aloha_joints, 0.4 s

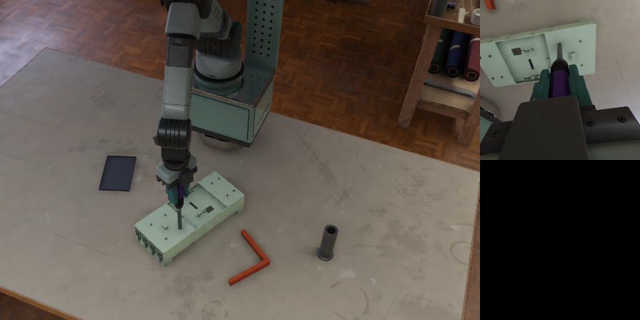R joints -4 37 9 99 -8 44 -49, 490 65 217, 0 0 -100, 92 -39 0, 27. Camera 1345 531 1347, -66 -23 -72, -37 93 4
[-0.077, 0.651, 0.159, 1.736, -0.138, 0.771, -0.863, 0.29]

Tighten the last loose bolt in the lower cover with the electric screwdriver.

[-0.078, 0.655, 0.158, 1.740, -0.139, 0.760, -0.861, 0.00]
